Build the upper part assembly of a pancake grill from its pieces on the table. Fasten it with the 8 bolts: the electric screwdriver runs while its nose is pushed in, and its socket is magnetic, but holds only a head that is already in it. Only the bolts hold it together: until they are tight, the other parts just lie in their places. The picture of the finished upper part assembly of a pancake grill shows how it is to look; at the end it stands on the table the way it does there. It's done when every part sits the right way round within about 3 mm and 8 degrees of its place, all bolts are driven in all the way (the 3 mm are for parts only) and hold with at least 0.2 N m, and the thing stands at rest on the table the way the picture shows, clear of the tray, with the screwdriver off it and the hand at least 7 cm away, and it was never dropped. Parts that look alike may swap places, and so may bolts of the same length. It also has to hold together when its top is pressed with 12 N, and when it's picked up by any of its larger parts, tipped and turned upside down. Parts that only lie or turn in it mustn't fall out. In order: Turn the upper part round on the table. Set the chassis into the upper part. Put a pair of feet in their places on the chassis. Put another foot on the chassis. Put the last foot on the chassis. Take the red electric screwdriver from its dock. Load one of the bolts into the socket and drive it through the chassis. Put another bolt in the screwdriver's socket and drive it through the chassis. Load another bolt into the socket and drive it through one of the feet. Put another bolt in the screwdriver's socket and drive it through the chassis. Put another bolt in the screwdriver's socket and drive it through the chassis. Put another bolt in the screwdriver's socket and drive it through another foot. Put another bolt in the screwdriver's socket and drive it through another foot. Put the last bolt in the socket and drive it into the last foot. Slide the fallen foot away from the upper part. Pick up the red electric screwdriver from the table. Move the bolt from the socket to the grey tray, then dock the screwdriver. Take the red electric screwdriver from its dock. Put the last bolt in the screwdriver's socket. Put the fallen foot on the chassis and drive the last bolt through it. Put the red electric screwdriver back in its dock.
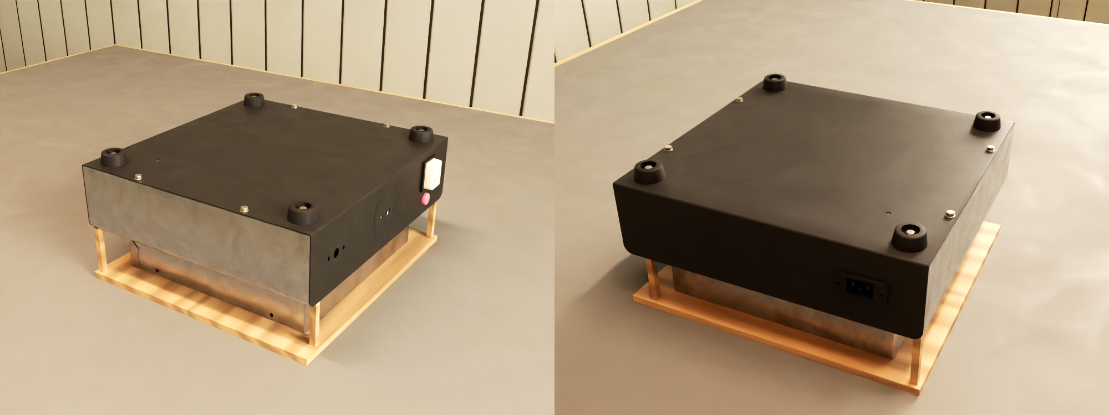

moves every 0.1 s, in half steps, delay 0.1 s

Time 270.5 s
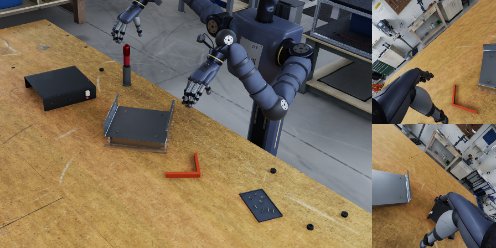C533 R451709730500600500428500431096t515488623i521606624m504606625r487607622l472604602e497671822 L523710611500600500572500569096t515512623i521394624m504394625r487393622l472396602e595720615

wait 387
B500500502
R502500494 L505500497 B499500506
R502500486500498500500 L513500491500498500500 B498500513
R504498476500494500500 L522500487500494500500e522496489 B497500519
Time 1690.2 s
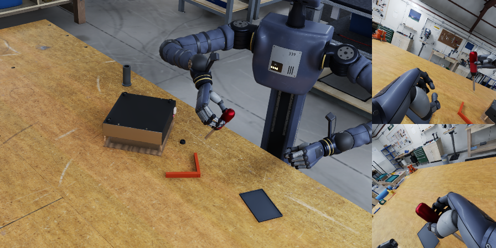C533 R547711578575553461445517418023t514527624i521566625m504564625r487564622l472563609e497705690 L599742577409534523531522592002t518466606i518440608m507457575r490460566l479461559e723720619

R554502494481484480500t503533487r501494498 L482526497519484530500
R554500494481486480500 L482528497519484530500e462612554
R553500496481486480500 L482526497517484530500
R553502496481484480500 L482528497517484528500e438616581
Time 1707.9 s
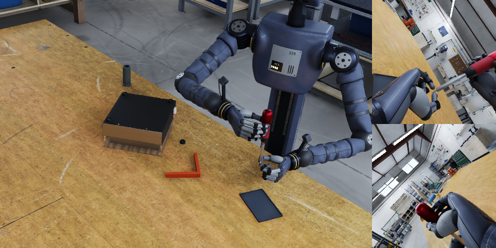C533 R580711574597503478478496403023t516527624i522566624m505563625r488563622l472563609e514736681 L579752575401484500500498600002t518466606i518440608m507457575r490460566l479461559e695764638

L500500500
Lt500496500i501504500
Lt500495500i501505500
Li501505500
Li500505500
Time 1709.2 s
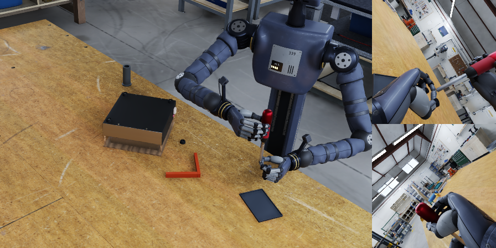C533 R580711574597503478478496403023t516527624i521566624m505563625r488563622l472563609e514736681 L579752574401484499500498600000t518461605i520449606m507457570r490460562l479461557e695764638

Li500508496m500500497r500500497l500500498
Lt501492496m500500497l500500498
Lm500500497r500499497l500500498
Lm500500497
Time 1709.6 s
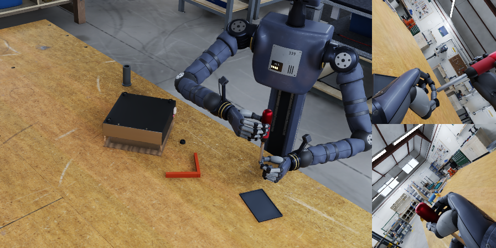C533 R580711574597503478478496403023t516527624i521566624m505563625r488563622l472563609e514736681 L579752574401484499500498600000t518461605i520450607m507457567r490460559l479460554e695764638

Lm500499498l500499498
Lm500499498r499499499
Lm500499499
Lr499499499l500499499
Lr500499499
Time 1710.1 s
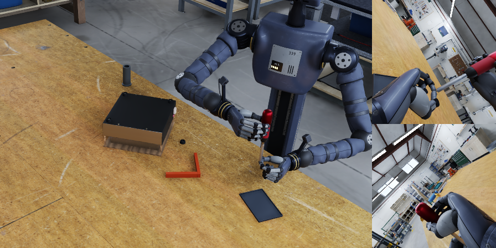C533 R579711574597503478478496403023t516527624i521566624m505563625r488563622l472563609e514736681 L579752574401484499500498600000t518461605i520449607m507455563r490458556l478458551e695764638

Ll500499500
hold
Lr500499500
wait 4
L500500500
L500502500
hold
L501506502
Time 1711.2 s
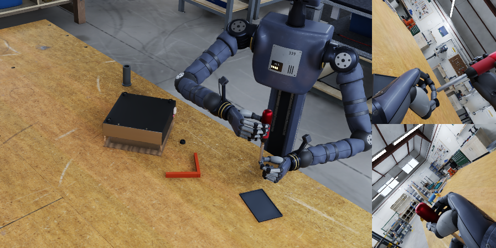C533 R580711574597503478478496403023t516527624i521566624m505563625r488563622l472563609e514736681 L579752574401484500500498600000t518461605i520449607m507455563r490457556l478458551e694764638

L501508502
L500512500
L500510500i501508495
L499510502
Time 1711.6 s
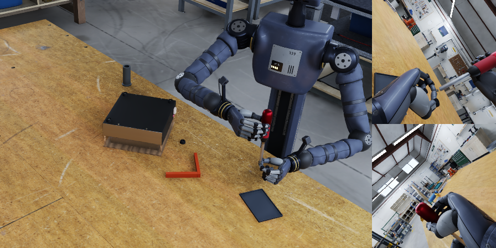C533 R580711574597503478478496403023t516527624i521566624m505563625r488563622l472563609e514736681 L579754574401484499500498600000t518461605i520449607m507455563r490457556l478458551e693766640

L501508502
L502506501
hold
L500502500
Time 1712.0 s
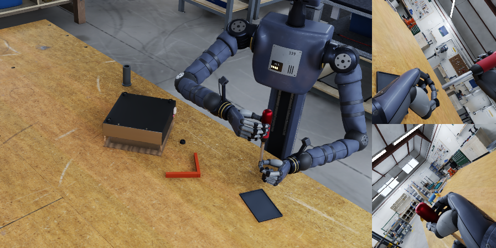C533 R580711574597503478478496403023t516527624i521566624m505563625r488563622l472563609e514736681 L579756574401484499500498600000t518461606i520450607m507455563r490457556l478458551e691769644

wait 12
Rr500494498
hold
hold
Li501508494
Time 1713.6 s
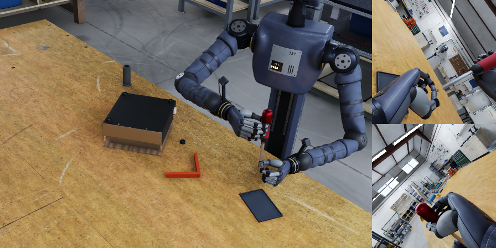C533 R580711574597503478478496403023t516527624i521566624m505563625r488563622l472563609e514736681 L579756574401484500500498600000t518461606i520450607m507455563r490457556l478458551e691769645

hold
hold
hold
hold
Rt503534486
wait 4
Lt502492496
hold
hold
hold
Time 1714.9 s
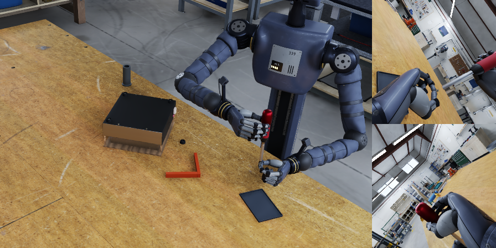C533 R580711574597503478478496403023t516527624i521566624m505563625r488563622l472563609e514736681 L579756574401484500500498600000t518461606i520450607m507455563r490457556l478458551e691769645

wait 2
R497496503 L502502501e508494492
R493492504 L506504502
R482486503 L510510501
R472482505 L512516501499500498500e512498501
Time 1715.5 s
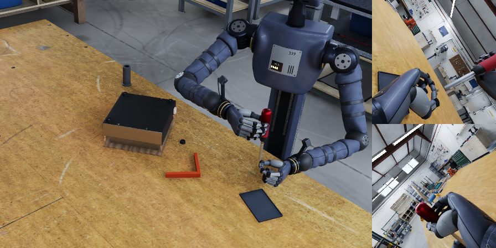C533 R578710574597503478478496403023t516527624i521566624m505563625r488563622l472563609e514735682 L580757574401484499500498600000t518461606i520450607m507455563r490457556l478458551e692768644

R462476508 L513518497496504493500e517490490
R457472513 L512520495495506488500e526476474
R457470513 L511518491491510481500
R458472509i499481494m499492497 L509516490488512474500
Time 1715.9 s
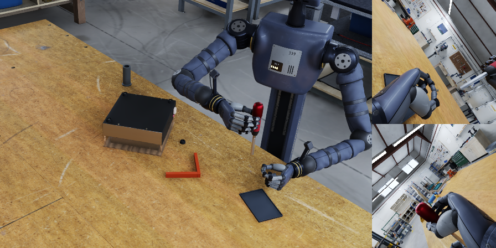C533 R570705576597503477478496403023t516527624i521566624m505563625r488563622l472563609e511734684 L582762574400491503503501600000t518461606i520450607m507455563r490457556l478458551e696766641

R465476507 L506514487488514470500
R473480507 L501514488488516470500
R484488506t502534487i499480493 L502514486486516469500
R491494504 L504514487486516467500
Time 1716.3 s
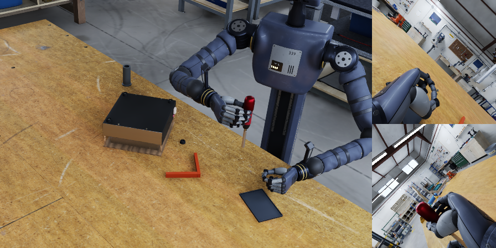C533 R563701577597503477477496403023t516527624i521567625m503563625r488562622l472563609e508731685 L583766571402513513515509599000t518461606i520450607m507455563r490457556l478458551e701757631

L503514488486516467500
L503514488486516467500e507436446
Re496494499 L504514487486516467500e500442454
L504514485486516469500e493466473
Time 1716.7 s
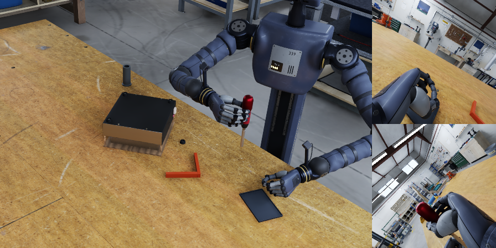C533 R562701578597503478478496403023t516527624i521567625m503563625r488562622l472563609e508731686 L584770569410538522529513595000t518461606i520450607m507455563r490457556l478458551e703744619

Ri499479492 L502514486486516469500
L499516489486516469500
L499514487486514467500
R500498500 L499516487486514467500
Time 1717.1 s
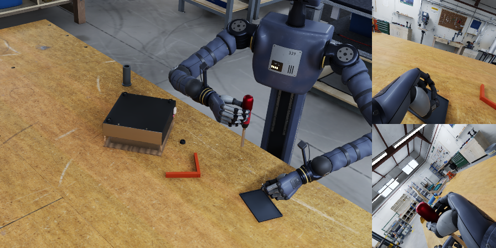C533 R563701578597503478478496403023t516527624i520566625m503563625r488562622l472563609e507731686 L585774566424559527543515589000t518461606i520450607m507455563r490457556l478458551e701737614

Rt502534486 L499514487486516469500
L499514489486516469500
Rt501533486 L499514489486516469500
L499516489486514467500
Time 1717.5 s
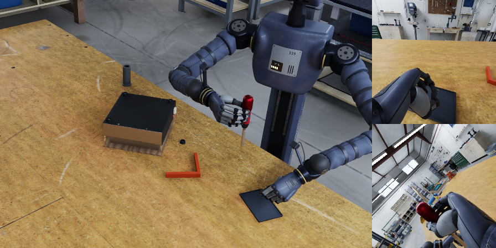C533 R562701578597503478478496403022t516527624i520566625m503563625r488562622l472563609e508731686 L585778563443578527556512582000t518461606i520450607m507455563r490457556l478458551e696733610

L496514491486514467500
L498514491486516469500
L498516491487516472500
L498516491488512474500
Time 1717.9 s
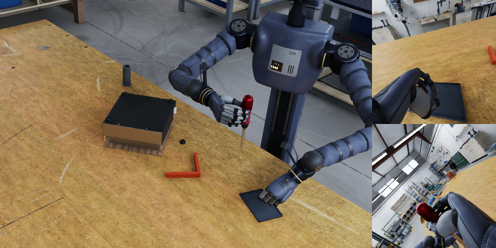C533 R562701578597503478478496403022t515527624i520566624m503563625r488562622l472563609e508731686 L586782561466591524567505574000t518461606i520450607m507455563r490457556l478458551e690729606

L498516493491508479500
L499516496494506486500
L500516500496504493500
L498514501499502498500
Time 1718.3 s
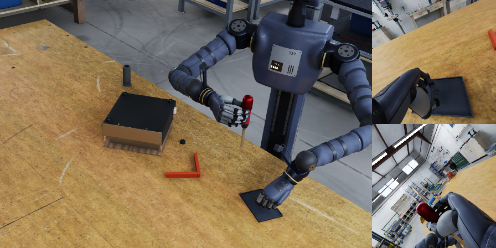C533 R562701578597503478478496403022t515527624i520566624m503563625r488562622l472563609e508731686 L586786560480596520572500570000t518461606i520450607m507455563r490457556l478458551e684728604

L499514502
Ri501480493 L499512502
L500510500
L500506500
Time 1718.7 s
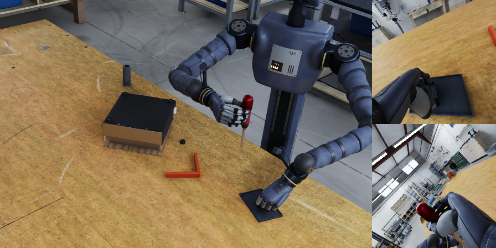C533 R562701578597503478478496403023t515527624i521566625m503563625r488563622l472563609e508731686 L586789560481596520572500569000t518461606i520450607m507455563r490457556l478458551e683729604

hold
hold
hold
hold
hold
hold
Rm501491497
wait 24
Rm501491496
Lt501494498i501507495
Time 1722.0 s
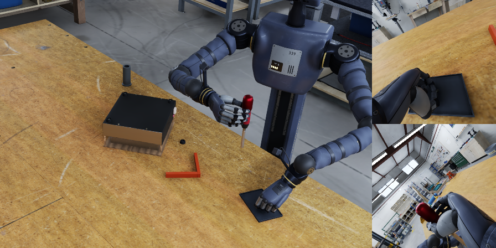C533 R562701578597503478478496403023t515527624i522566625m503563625r488563622l472563609e508731686 L586790560481596520572500569000t518461606i520450607m507455563r490457556l478458551e682729604

Lt500498499i500503498
Lt500501500i500499500
Lt500502500i500498500
Lt500504500i500496500
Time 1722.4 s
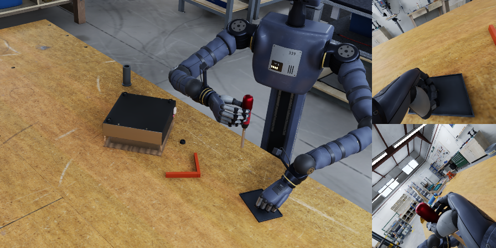C533 R562701578597503478478496403023t515527624i522566625m504563625r488563622l472563609e508731686 L586790560481596520572500569000t518462606i520449607m507455563r490457556l478458551e682729604

Lt500506500i500493500m500500501r500501501l500500501
Lt500503500i500493500m500501505r500502503l500502503
Lt500500501i499495501m500500506r500501503l501503504
Lm500500506r500502506l500501504
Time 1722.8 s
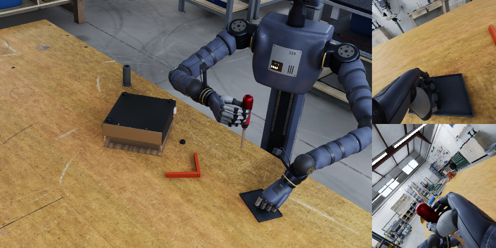C533 R562701578597503478478496403023t515527624i522566625m504563625r488563622l472563609e508731686 L586790560481596520572500569003t518466606i519442607m507456566r490458558l478459553e682729604

Li499499500m499500506r500501505l500500502
Lt499500500m499501505r500500504l500500502
L500496500r500500502l500500502
Rt502534487 L500490500r500500502
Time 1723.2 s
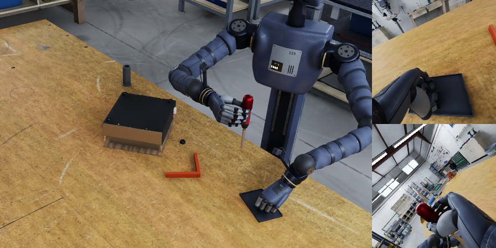C533 R562701578597503478478496403023t515527624i522566625m504563625r488563622l472563609e508731686 L586790560481596520572500569002t518465607i518440608m506457573r490459564l478460556e682729604

L500480500l500500502
L502472501r500500502
L502456499l501501502
Rt503534486 L503442497
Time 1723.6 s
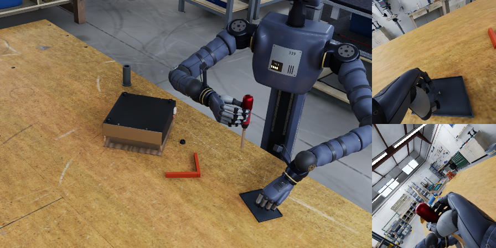C533 R562701578597503478478496403023t515527624i522566625m504563625r488563622l472563609e508731686 L586785560481596520572500569002t517465606i518440608m506457574r490460566l478460559e683728604

L503428497
L505420495e511460489
L508412494
L508408492
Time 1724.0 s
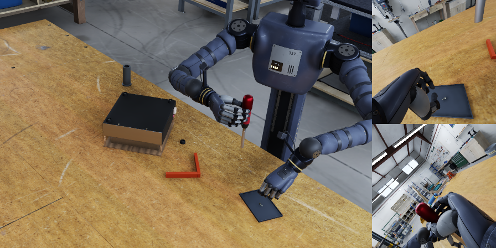C533 R562701578597503478478496403023t515527624i522566625m504563625r488563622l472563609e508730686 L587769558481596520572500569002t517465606i518440608m506457574r490460566l479461560e686722602

L508406494
L506408493
L505418495
L505430495
